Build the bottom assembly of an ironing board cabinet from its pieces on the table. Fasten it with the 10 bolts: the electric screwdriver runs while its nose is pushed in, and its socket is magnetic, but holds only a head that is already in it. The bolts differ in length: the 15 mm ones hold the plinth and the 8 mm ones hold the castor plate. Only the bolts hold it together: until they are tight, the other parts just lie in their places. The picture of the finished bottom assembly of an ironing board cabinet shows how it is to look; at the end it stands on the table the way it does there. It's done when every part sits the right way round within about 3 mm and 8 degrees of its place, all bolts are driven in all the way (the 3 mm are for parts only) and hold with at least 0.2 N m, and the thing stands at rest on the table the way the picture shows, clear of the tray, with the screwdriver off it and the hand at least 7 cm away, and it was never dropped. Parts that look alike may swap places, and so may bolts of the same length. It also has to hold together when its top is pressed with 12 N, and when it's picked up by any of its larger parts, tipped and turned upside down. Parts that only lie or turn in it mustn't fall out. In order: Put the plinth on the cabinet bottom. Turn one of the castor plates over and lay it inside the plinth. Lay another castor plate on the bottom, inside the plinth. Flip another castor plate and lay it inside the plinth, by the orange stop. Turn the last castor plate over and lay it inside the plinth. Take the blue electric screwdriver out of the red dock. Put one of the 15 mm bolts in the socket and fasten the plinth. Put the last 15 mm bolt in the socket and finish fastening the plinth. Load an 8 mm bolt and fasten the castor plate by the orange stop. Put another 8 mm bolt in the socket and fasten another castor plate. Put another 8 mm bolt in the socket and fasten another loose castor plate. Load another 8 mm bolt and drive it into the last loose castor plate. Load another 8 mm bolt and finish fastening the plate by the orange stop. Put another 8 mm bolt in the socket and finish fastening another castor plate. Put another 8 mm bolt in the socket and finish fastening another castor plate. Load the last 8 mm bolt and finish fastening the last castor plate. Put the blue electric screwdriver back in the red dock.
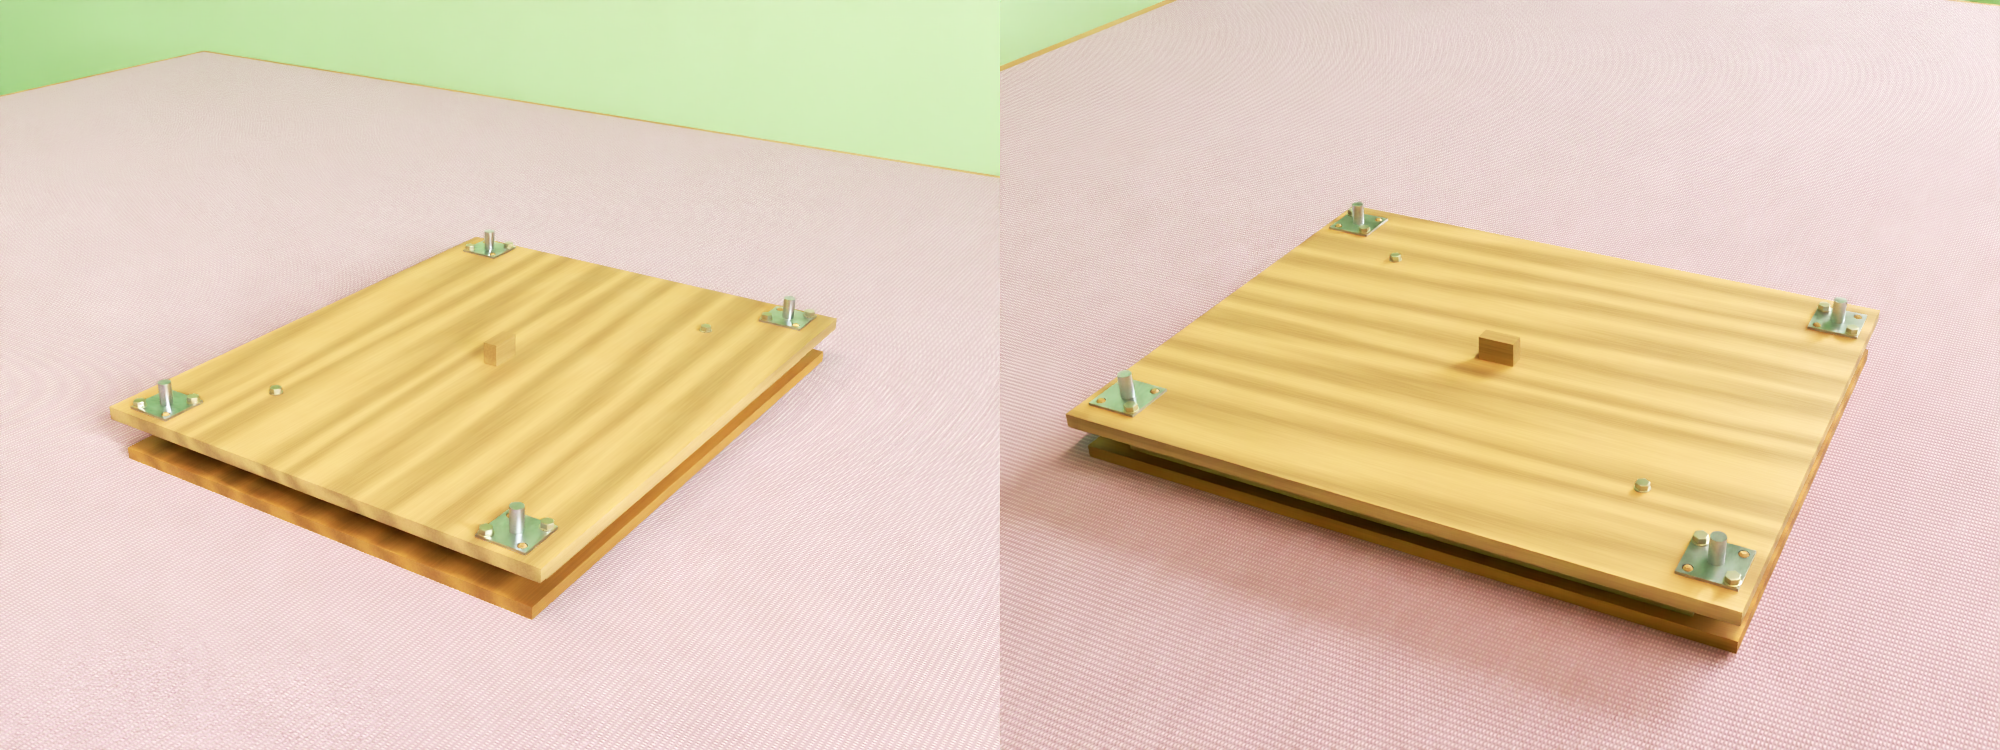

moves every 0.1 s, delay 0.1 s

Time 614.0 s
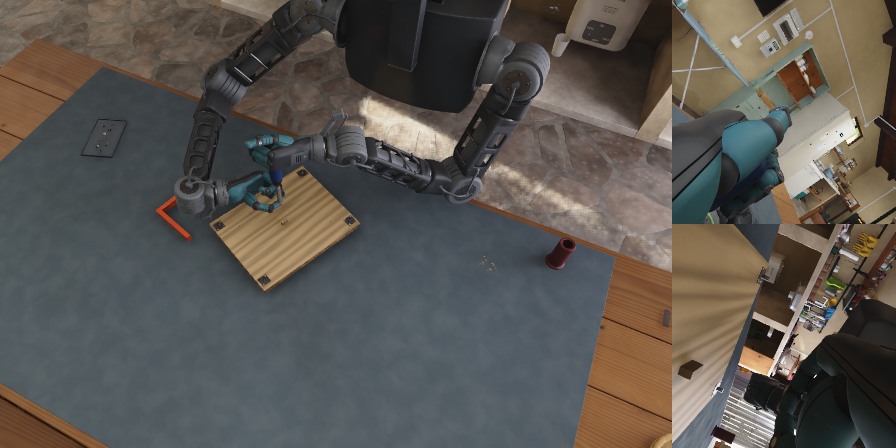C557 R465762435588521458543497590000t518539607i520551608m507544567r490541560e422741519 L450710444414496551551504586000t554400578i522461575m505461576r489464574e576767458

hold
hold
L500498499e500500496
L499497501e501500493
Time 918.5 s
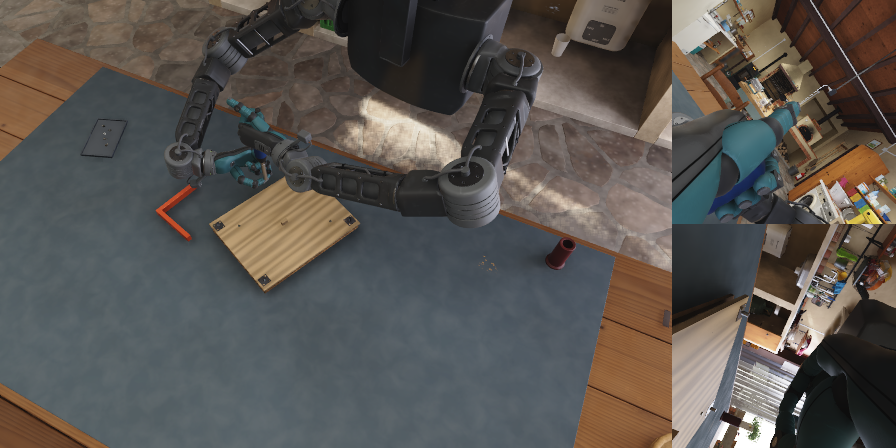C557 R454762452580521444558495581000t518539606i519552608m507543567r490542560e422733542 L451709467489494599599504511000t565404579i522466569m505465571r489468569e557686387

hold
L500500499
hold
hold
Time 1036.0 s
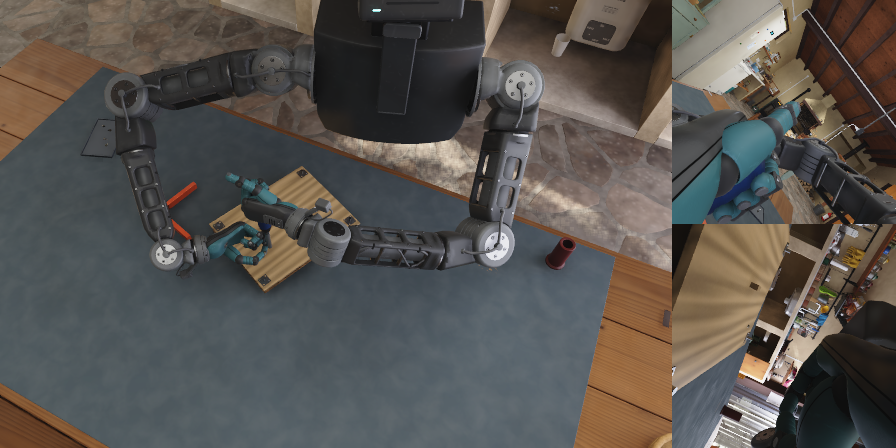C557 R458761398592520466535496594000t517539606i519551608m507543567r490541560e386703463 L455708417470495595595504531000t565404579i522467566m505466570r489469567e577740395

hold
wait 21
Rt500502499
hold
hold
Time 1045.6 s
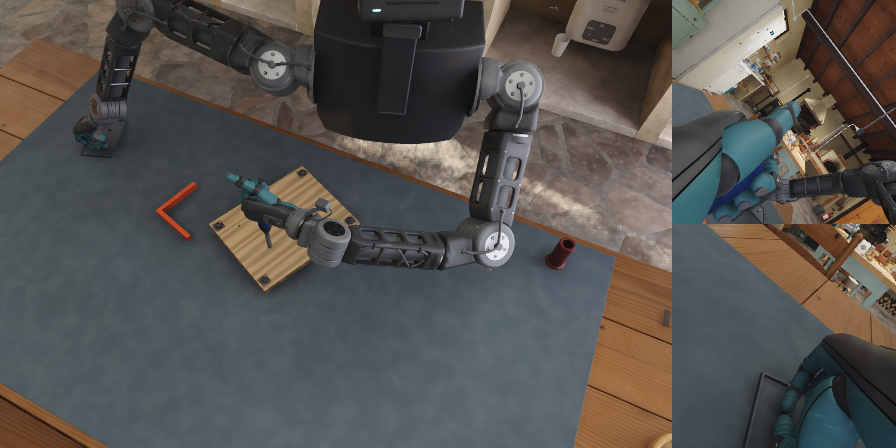C557 R318793506497600501404497529000t517536606i519555607m507543567r490541560e394671505 L455708417470495595595504531000t565404579i522467566m505466570r489469567e577740395

Rm500500502
Ri500501500m500500502r500500502
R500499500r500500501
R500497500m500500502
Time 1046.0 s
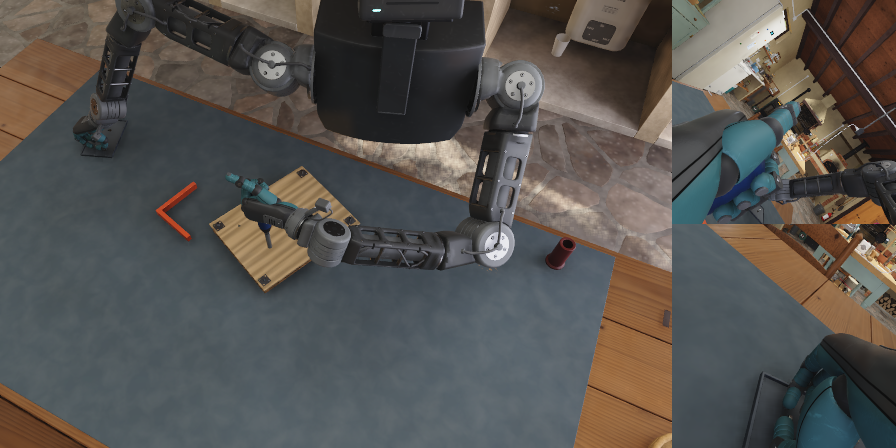C557 R318793506497600501404497529002t517534606i518560607m507543572r490540565e394671505 L455708417470495595595504531000t565404579i522467566m505466570r489469567e577740395

R500494501m500500502
R501491503
R502490506
R502490507
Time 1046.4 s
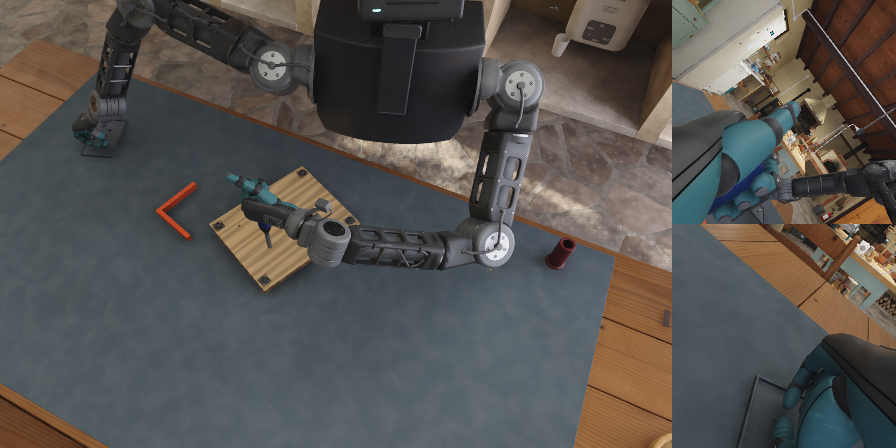C557 R319791507497600501404497529002t517534606i518560608m507543574r490540566e395670505 L455708417470495595595504531000t565404579i522467566m505466570r489469567e577740395

R501492506
hold
hold
hold
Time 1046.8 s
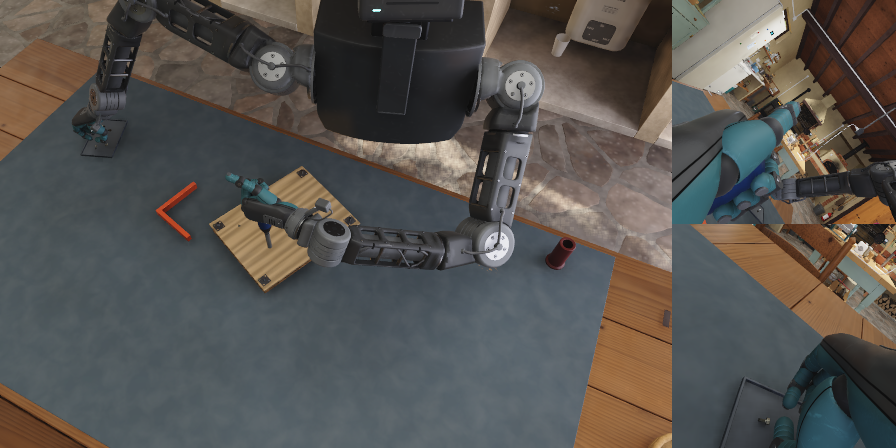C557 R319788509497600501404497529002t517534606i518560608m507543574r490540566e396667506 L455708417470495595595504531000t565404579i522467566m505466570r489469567e577740395

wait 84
R499499500501503500500 L499499500498498500500
R498499499504510499500 L497499499493493500500
R498500498505512496500 L495499499490488500500
R499502498502505493500 L495499499492487500500
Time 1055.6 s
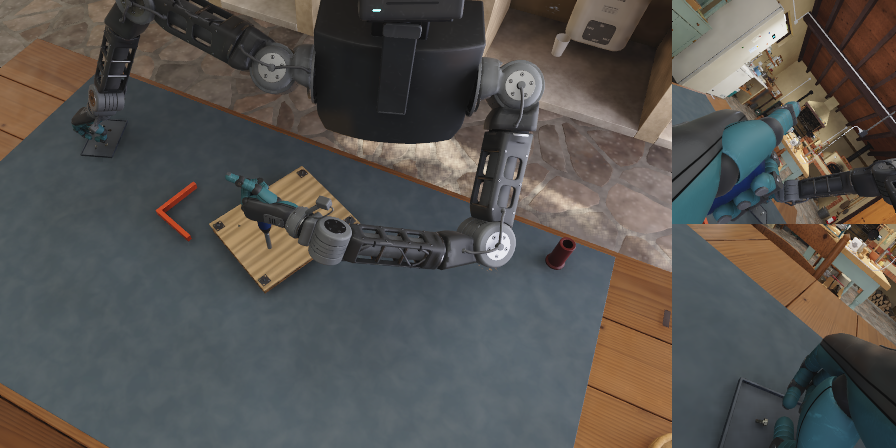C557 R319788510497600503406496535002t517534606i518560608m507543574r490540566e394666502 L454708417466498594594505534000t565404579i522467566m505466570r489469567e578739394

R499500500498496492500 L496499500495488500500
R499498502496491492500 L496500501496489500500e511485488
R497496500497490495500 L497499500497491500500
R498498498497491499500e506500520 L498499498500494501500
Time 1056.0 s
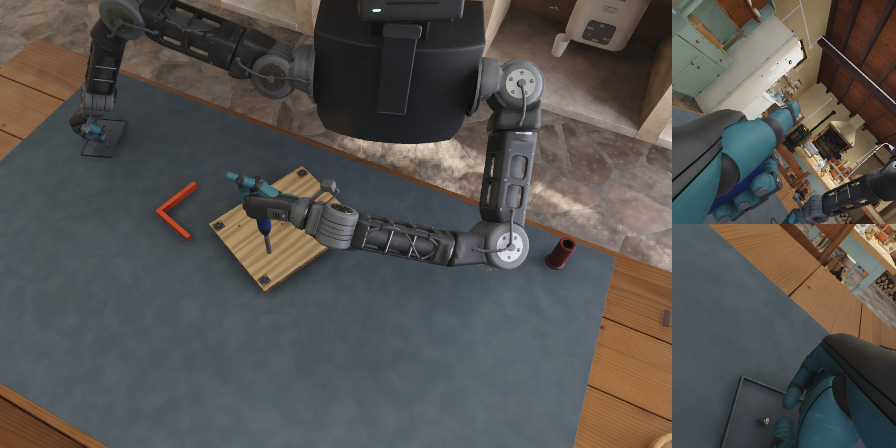C557 R319788510508600503406506534002t517534606i518560608m507543574r490540566e390665490 L451708416450506586586509550000t565404579i522467566m505466570r489469567e583735390

R500500500498493502500 L498499498502495501500
R503502503498494502500 L498500501503495500500
R503502502499493503500 L498499500502495500500
R501501499498493503500 L498500497502495500500
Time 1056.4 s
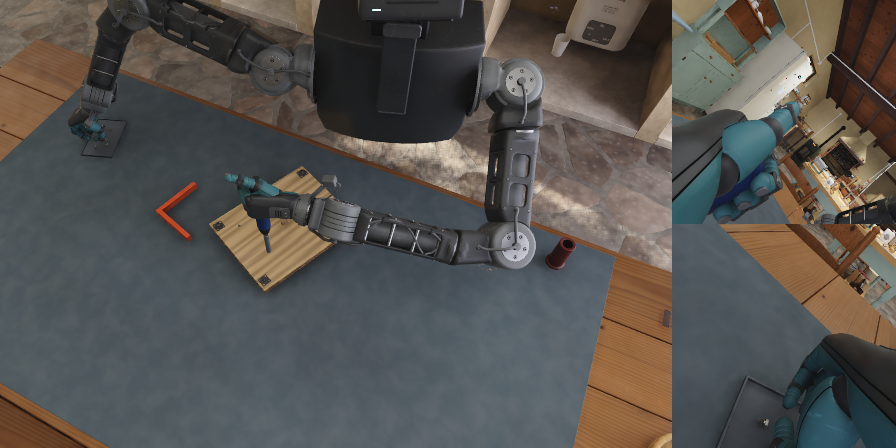C557 R319788510507600500403507523002t517534606i518560608m507543574r490540566e394666500 L450708416443503582582508557000t565404579i522467566m505466570r489469567e585732388

R500501500498493502500 L498500498502496501500
R500500502499493503500 L498499499503496501500e502499499
R501500501501493506500 L498499499505495501500
R502501500501494507500 L499499499505495501500
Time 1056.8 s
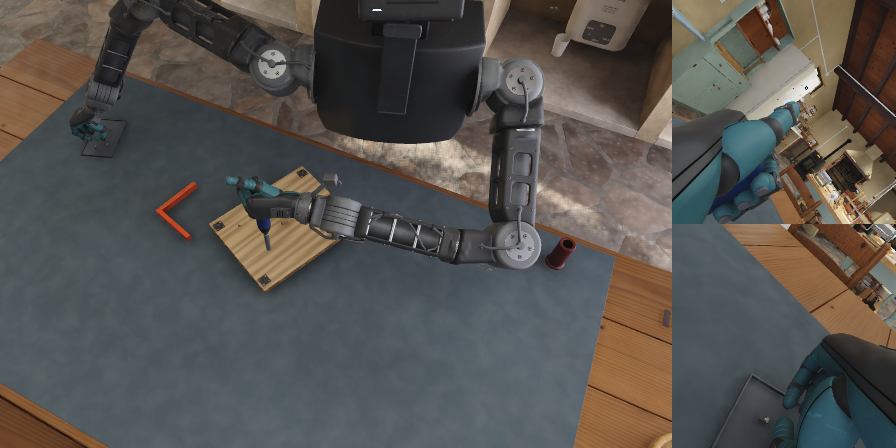C557 R318788509502600499401502511002t517534606i518560608m507543574r490540566e401671515 L449707415437498578577507563000t565404579i522467566m505466570r489469567e586731387

hold
R500500500500499502500 L499500499
R498499498
hold
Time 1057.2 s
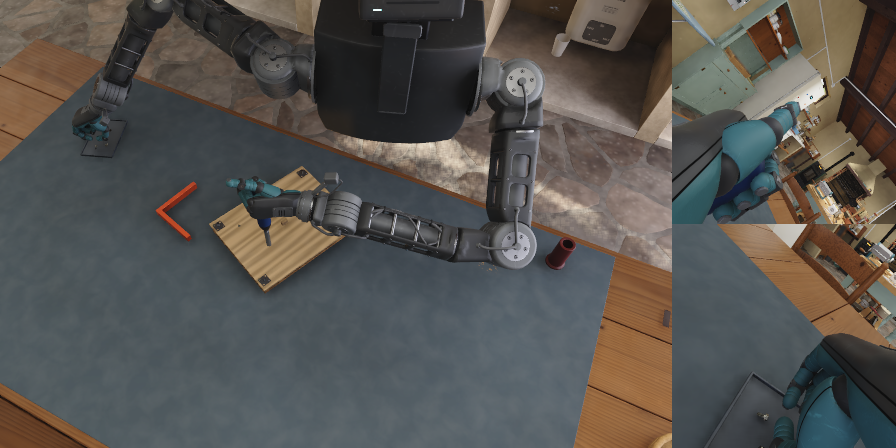C557 R319788510497600500400497507002t517534606i518560608m507543574r490540566e404674521 L449707415434495575575505566000t565404579i522467566m505466570r489469567e586734389

hold
hold
hold
hold
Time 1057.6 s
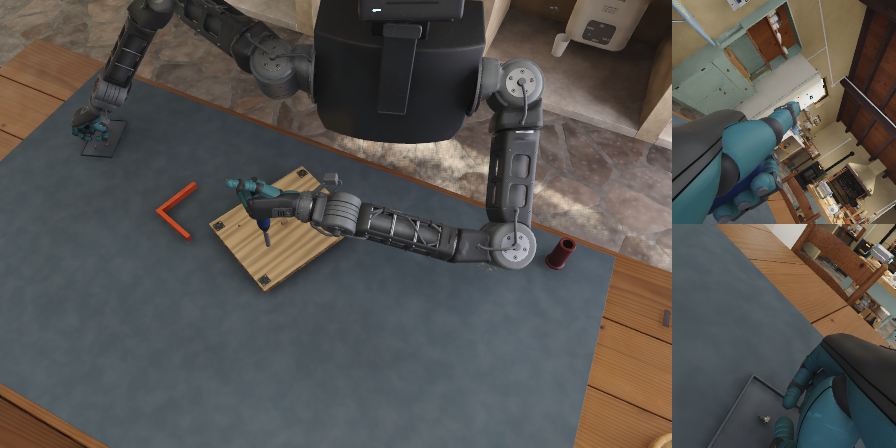C557 R319788509496600500400496507002t517534606i518560608m507543574r490540566e404674521 L449707415434495575575505566000t565404579i522467566m505466570r489469567e586734389

hold
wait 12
R500502498500501500500
R500506494
R499509492500501500500
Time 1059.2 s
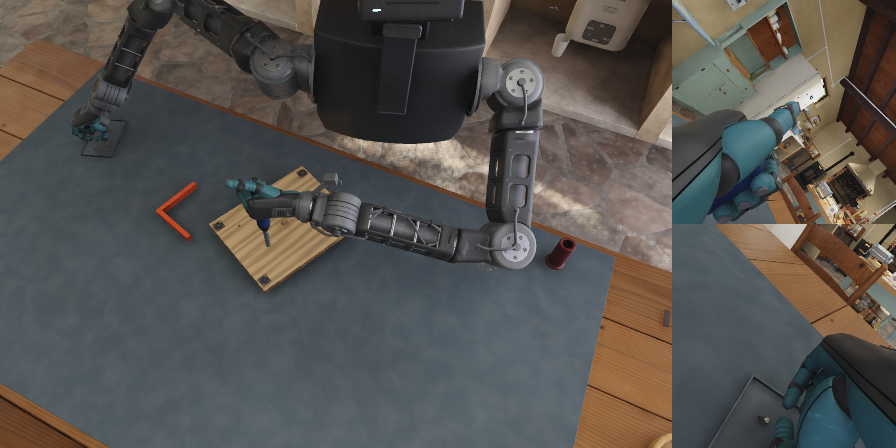C557 R319788509496600500400496508002t517534606i518560608m507543574r490540566e404674521 L449707415434495575575505566000t565404579i522467566m505466570r489469567e586734389

R499509494500501500500
R499508497
R500506499
R500504500
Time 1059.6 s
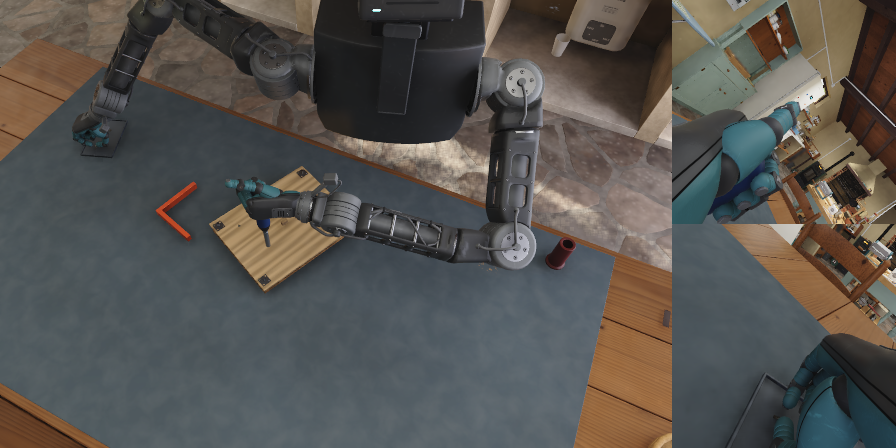C557 R318792507497600500400496509002t517534606i518560608m507543574r490540566e403677521 L449707415434495575575505566000t565404579i522467566m505466570r489469567e586734389

R500502501
hold
hold
hold
hold
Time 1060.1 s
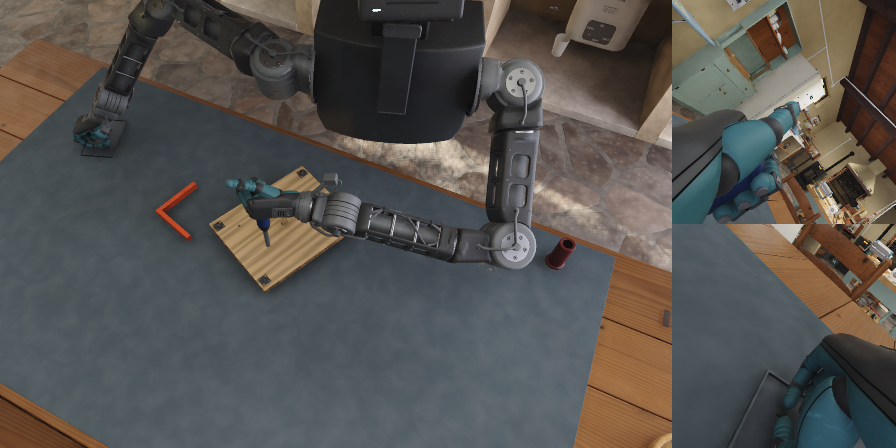C557 R318793507496600500400496509002t517534606i518560608m507543574r490540566e403678521 L449707415434495575575505566000t565404579i522467566m505466570r489469567e586734389

hold
hold
R500501500
hold
R500501500
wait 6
Re496497495
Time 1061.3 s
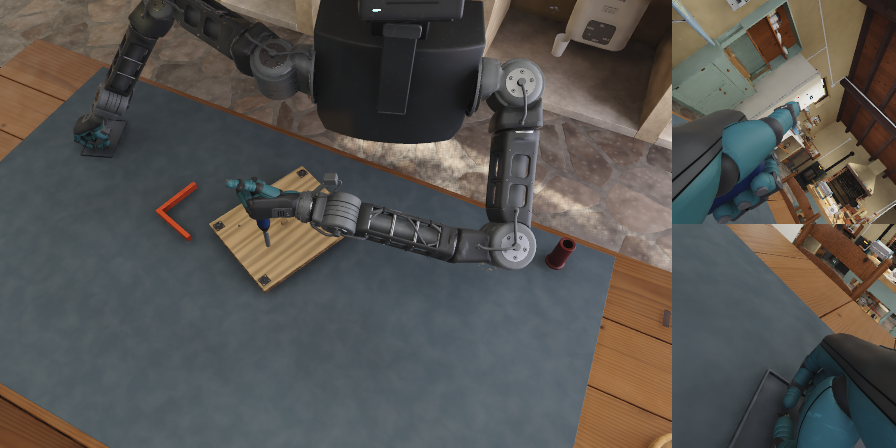C557 R319793507496600500400496509002t517534606i518560608m507543574r490540566e403679521 L449707415434495575575505566000t565404579i522467566m505466570r489469567e586734389

hold
hold
R500501499
hold
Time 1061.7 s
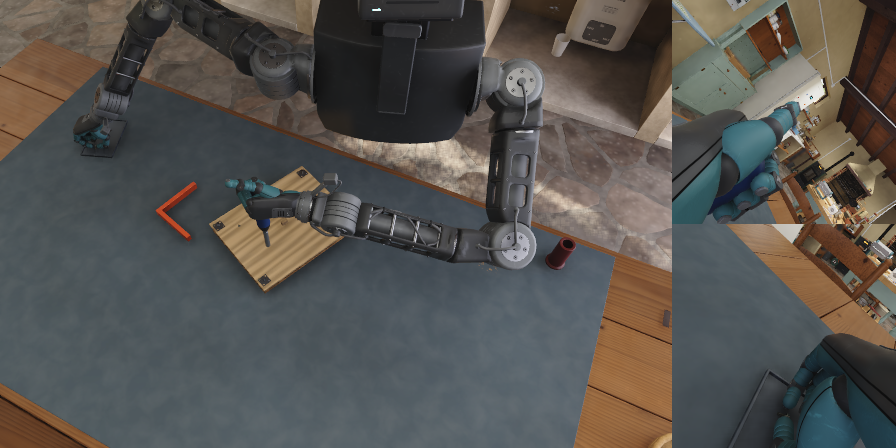C557 R318793507496600500400496509002t517534606i518560608m507543574r490540566e402678520 L449707415434495575575505566000t565404579i522467566m505466570r489469567e586734389

hold
hold
R500501499
hold
R500501499
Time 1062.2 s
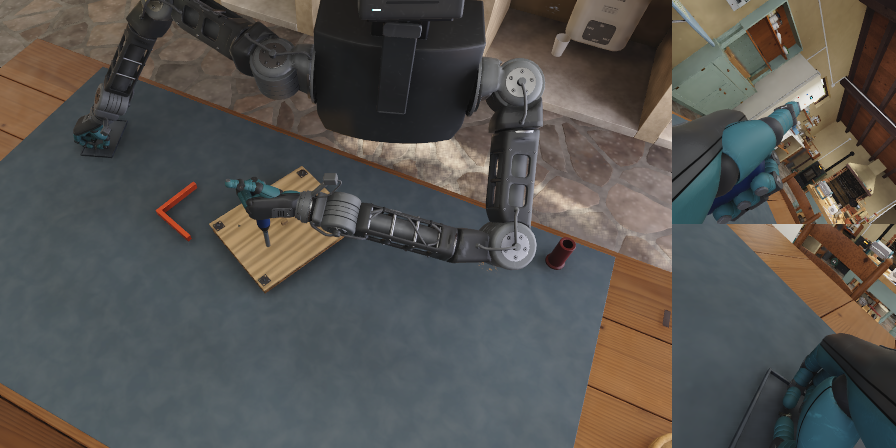C557 R319794507496600500400496509002t517534606i518560607m507543574r490540566e402678520 L449707415434495575575505566000t565404579i522467566m505466570r489469567e586734389

Rt501499501
Rt500504501i500496501
R500501499
Ri500495500
R500501499i501495500
Rt501501500i501495500
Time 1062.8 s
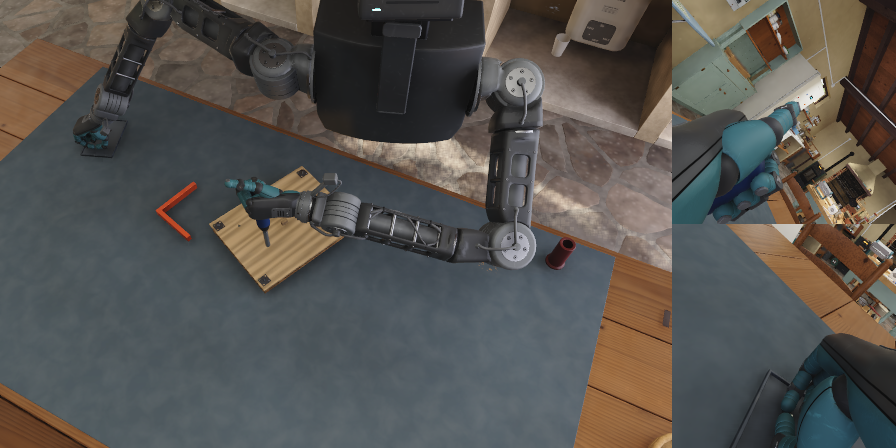C557 R318794507496600500400496509000t517538606i519555608m507543574r490540566e402678520 L449707415434495575575505566000t565404579i522467566m505466570r489469567e586734389

Rt501498500i500499500
Rt501501499i500498499m500500499r500500499
Rt500502499i500497499m500500497r500500497
hold
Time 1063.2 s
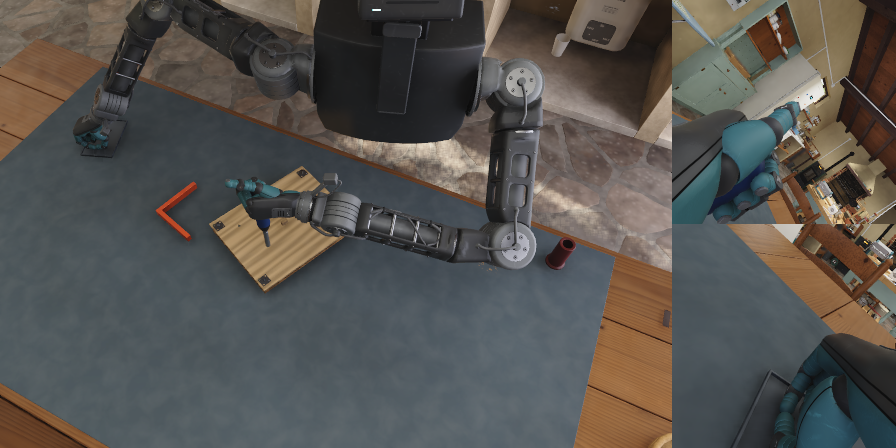C557 R318794507496600500400496509000t518538606i519552607m507543573r490540565e402678519 L449707415434495575575505566000t565404579i522467566m505466570r489469567e586734389

Rm500500497r500500497
Rt500502499m500500497r500501498
Rr500501498
Rm500501498r500501498
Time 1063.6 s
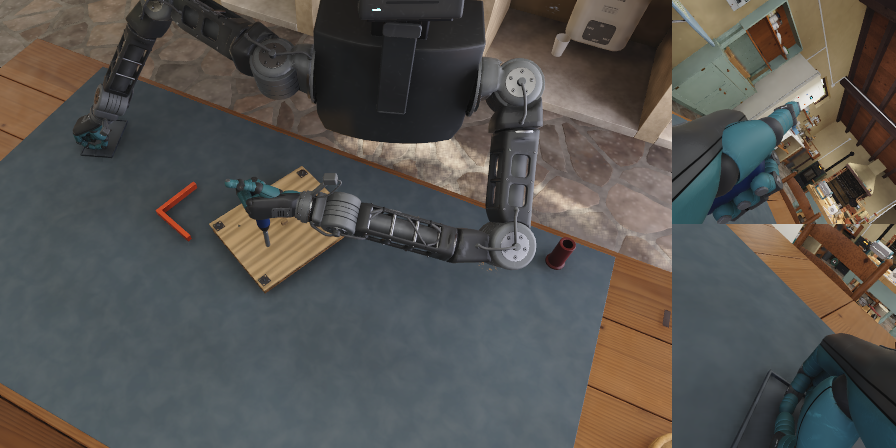C557 R318794507496600500400496509000t518538606i519551608m507543569r490541561e402678519 L449707415434495575575505566000t565404579i522467566m505466570r489469567e586734389

hold
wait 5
R501500500
R501498500
R500495500
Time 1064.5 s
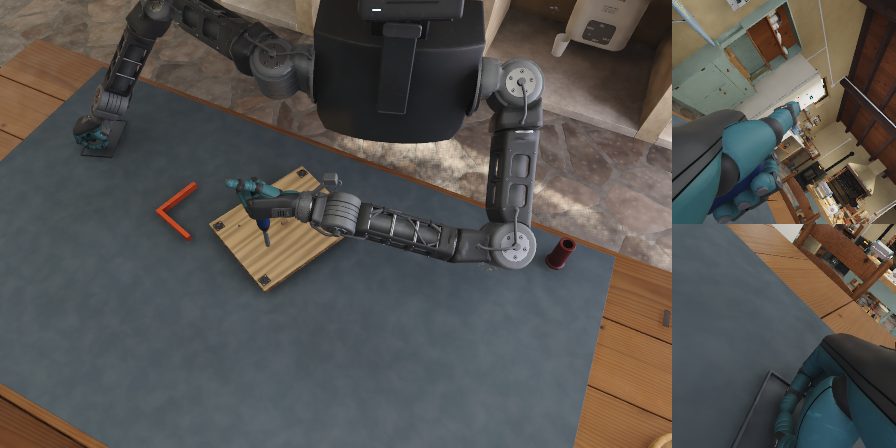C557 R318794507496600500400496509000t518538606i519551608m507544568r490541560e402678519 L449707415434495575575505566000t565404579i522467566m505466570r489469567e586734389

R499491500
R499488500
R500487500
R500489500
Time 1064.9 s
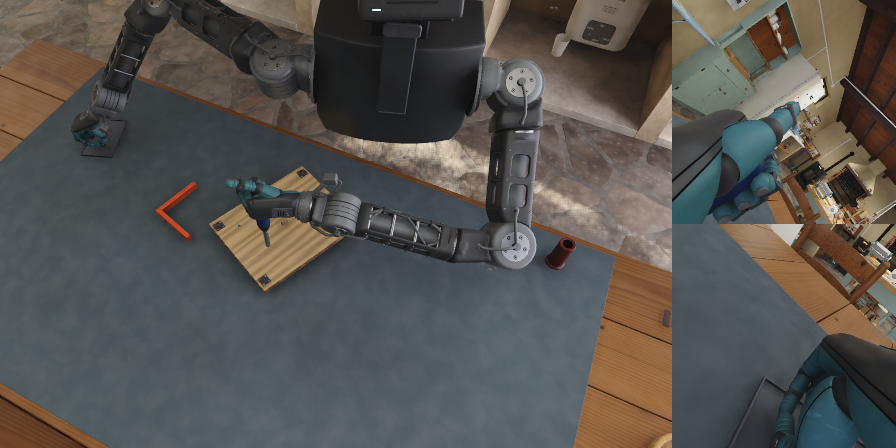C557 R318790506496600500400496509000t518538606i519551608m507544568r490541560e402675519 L449707415434495575575505566000t565404579i522467566m505466570r489469567e586734389

R500494500
hold
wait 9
Ri500498498
hold
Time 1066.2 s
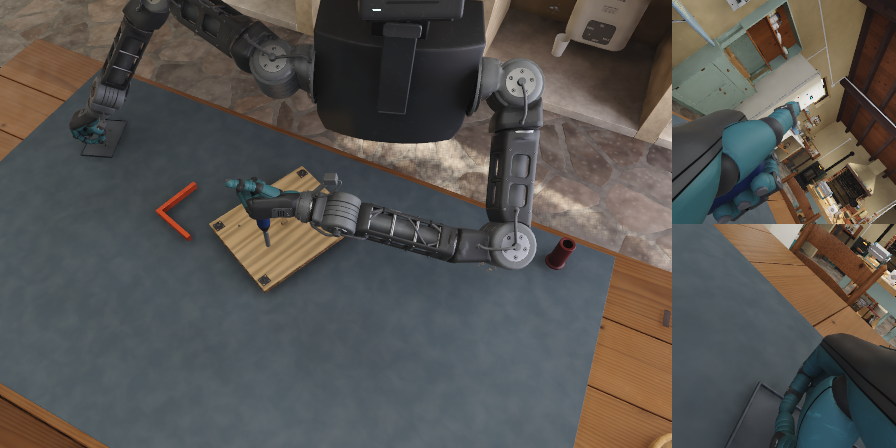C557 R318788506496600500400496509000t518538606i519551608m507544568r490541560e403672519 L449707415434495575575505566000t565404579i522467566m505466570r489469567e586734389

hold
hold
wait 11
R505499495499504499500
R512498488498508497500
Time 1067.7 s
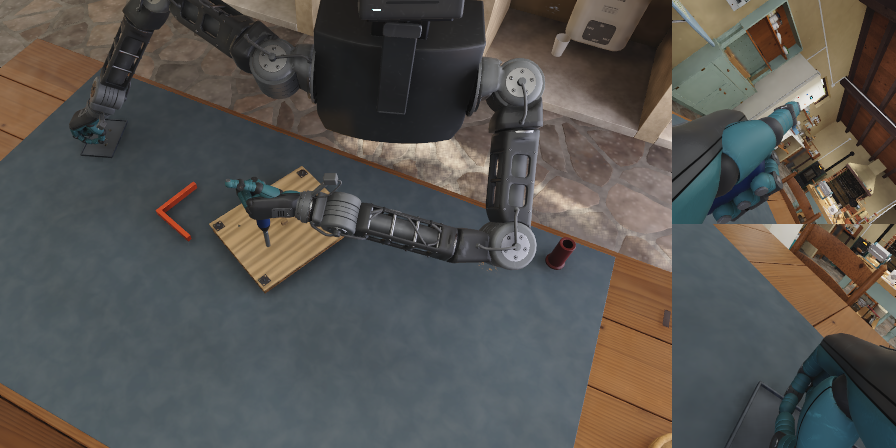C557 R318788506496600500400496509000t518539606i519551608m507544568r490541560e403672519 L449707415434495575575505566000t565404579i522467566m505466570r489469567e586734389

R520498479498512495500
R526498472498516493500
R530499468499517492500
R532499467499517491500
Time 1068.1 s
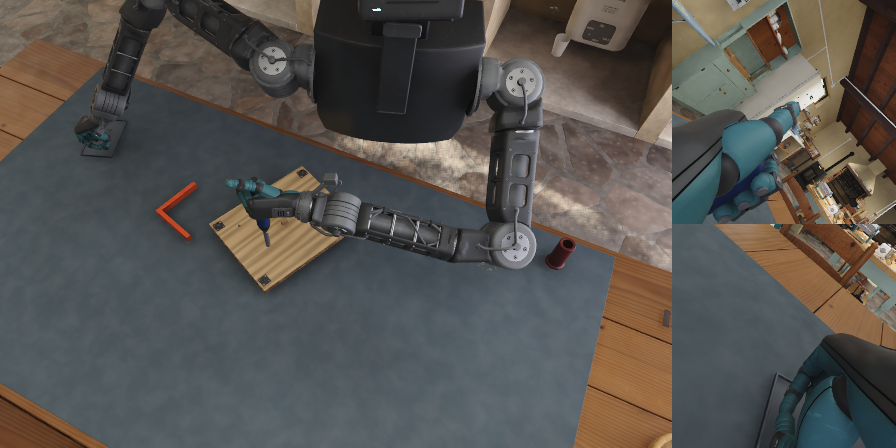C557 R326787499502600498403503525000t518539606i519551608m507544568r490541560e402667516 L449707415434495575575505566000t565404579i522467566m505466570r489469567e586734389

R533500466499517490500
R534500466500516488500
R535500466500515487500
R536499466501514487500e496503494
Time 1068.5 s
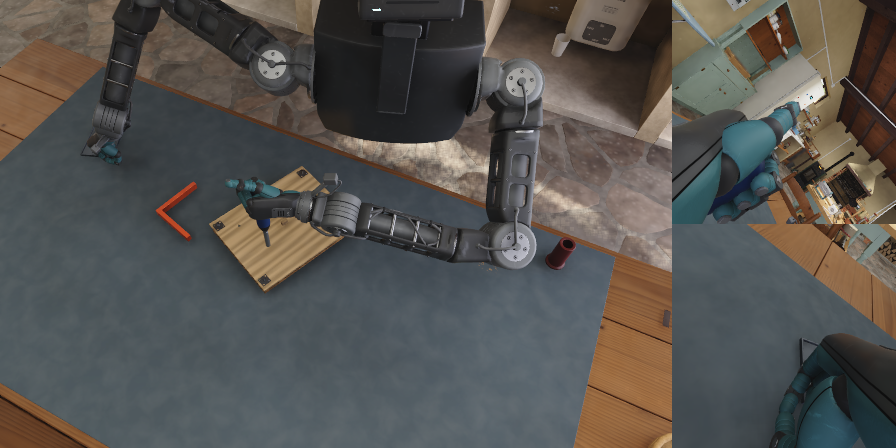C557 R340786485515599495413516547000t518539606i519551608m507544568r490541560e400663510 L449707415434495575575505566000t565404579i522467566m505466570r489469567e586734389

R537499466501514486500 Le500502501
R537499466501513485500 Le500501501
R537498467501513485500 Le500499500
R537497468501512485500 Le500500499
